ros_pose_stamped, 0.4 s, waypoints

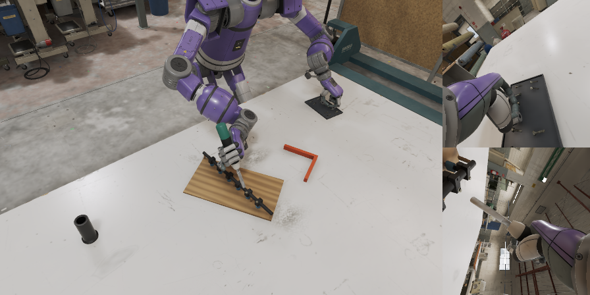R 610 -481 928, 5 -99 -16, 91 -2 41, 0, tips 35 64 103, 20 37 69, 5 36 68, -9 33 62. L 446 231 758, 3 1 -100, -94 -34 -3, 0, tips 18 -40 105, 19 -54 107, 7 -44 65, -10 -41 57. Base. Camera 1149 -800 1596, -61 39 -69, 53 85 1
right_pose: {position: {x: 0.6099, y: -0.4813, z: 0.9284}, orientation: {x: 0.630, y: 0.429, z: -0.338, w: 0.552}}
right_gripper: {position: 0.0000}
right_thumb: {thumb_x: 0.0353, thumb_y: 0.0636, thumb_z: 0.1028}
right_index: {index_x: 0.0199, index_y: 0.0372, index_z: 0.0687}
right_middle: {middle_x: 0.0055, middle_y: 0.0363, middle_z: 0.0681}
right_ring: {ring_x: -0.0091, ring_y: 0.0333, ring_z: 0.0621}
left_pose: {position: {x: 0.4464, y: 0.2308, z: 0.7579}, orientation: {x: -0.817, y: 0.576, z: -0.008, w: 0.011}}
left_gripper: {position: 0.0000}
left_thumb: {thumb_x: 0.0179, thumb_y: -0.0396, thumb_z: 0.1054}
left_index: {index_x: 0.0190, index_y: -0.0539, index_z: 0.1067}
left_middle: {middle_x: 0.0067, middle_y: -0.0436, middle_z: 0.0650}
left_ring: {ring_x: -0.0101, ring_y: -0.0413, ring_z: 0.0571}
base: {forward: 0.0000, left: 0.0000, turn_left: 0.000}

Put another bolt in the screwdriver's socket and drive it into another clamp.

right_pose: {position: {x: 0.6098, y: -0.4811, z: 0.9291}, orientation: {x: 0.632, y: 0.430, z: -0.336, w: 0.550}}
right_thumb: {thumb_x: 0.0342, thumb_y: 0.0645, thumb_z: 0.1020}
right_index: {index_x: 0.0217, index_y: 0.0461, index_z: 0.0575}
right_middle: {middle_x: 0.0054, middle_y: 0.0431, middle_z: 0.0580}
right_ring: {ring_x: -0.0105, ring_y: 0.0433, ring_z: 0.0540}
left_pose: {position: {x: 0.4438, y: 0.2299, z: 0.7572}, orientation: {x: -0.817, y: 0.576, z: -0.008, w: 0.011}}
left_thumb: {thumb_x: 0.0179, thumb_y: -0.0390, thumb_z: 0.1056}
left_index: {index_x: 0.0191, index_y: -0.0545, index_z: 0.1069}
left_middle: {middle_x: 0.0067, middle_y: -0.0440, middle_z: 0.0663}
left_ring: {ring_x: -0.0100, ring_y: -0.0415, ring_z: 0.0584}
base: {forward: 0.0001, left: 0.0002, turn_left: 0.000}
